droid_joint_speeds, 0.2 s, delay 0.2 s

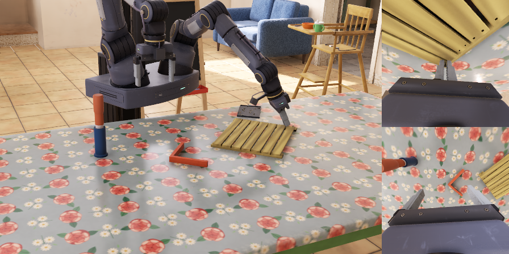R joints 16 14 2 93 -21 69 13, 433 -372 1022, 0 0 -100, 34 94 0, 110. L joints -33 78 -45 66 2 37 67, 652 141 794, 30 32 -90, -75 66 -1, 6. Torso joints 508. Base. Camera 1514 -1470 1446, -60 72 -36, 76 65 2

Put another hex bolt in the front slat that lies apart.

[0.00, 0.00, 0.00, 0.00, 0.00, 0.00, 0.00, 0.00, 0.01, 0.01, 0.00, -0.02, 0.00, 0.01, 0.00, 1.00, 0.000, 0.000, 0.000, 0.00]
